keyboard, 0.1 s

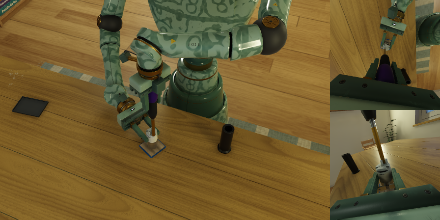R -60 925 673, 62 14 -77, -78 0 -63, 35. L -50 743 658, -1 100 -1, 74 1 68, 35. Base. Camera 989, -1 76 65, 100 1 0

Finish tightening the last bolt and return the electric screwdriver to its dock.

R> x2 L> f2 x10
